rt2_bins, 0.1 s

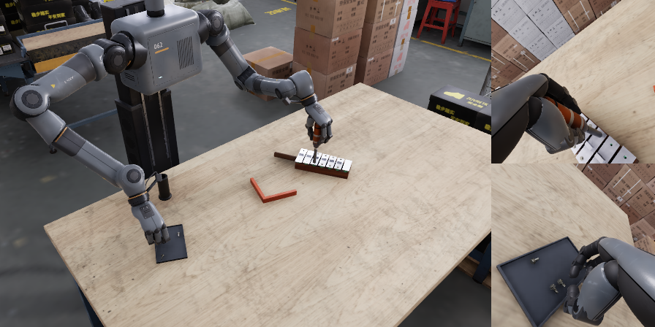R 430 -392 24, -3 0 -100, 98 -22 -3, 3, tips 17 33 107, 25 60 109, 6 44 75, -13 40 67. L 585 257 148, -1 0 -100, -100 0 1, 21, tips 15 -27 123, 25 -64 124, 6 -65 124, -14 -43 56. Base. Camera 1245 -892 991, -53 60 -59, 75 66 -1

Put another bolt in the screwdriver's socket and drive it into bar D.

0 128 128 128 128 128 128 248 128 128 128 128 128 128 128 128 128 128 128 128 128 128 128 128 128 128 238 128 128 128 128 128 128 128 128 128 128 128 128 128 128 128
